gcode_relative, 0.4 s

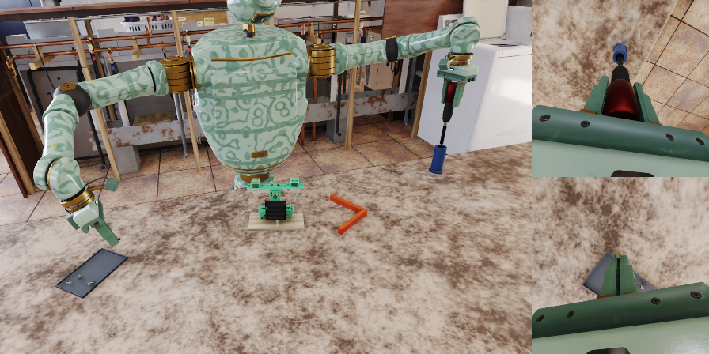R 501 -444 848, 3 32 -95, 96 25 11, 3. L 278 627 1022, 0 1 -100, -98 -18 0, 36. Base. Camera 1249 -181 1392, -86 16 -49, 21 98 -5

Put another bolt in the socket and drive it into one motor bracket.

T1 G91 G1 X-10.0 Y91.5 Z28.1 A18.4 B2.3 C-4.6 S0.0
T2 G91 G1 X15.9 Y-63.7 Z22.1 A0.0 B0.0 C0.0 S0.0
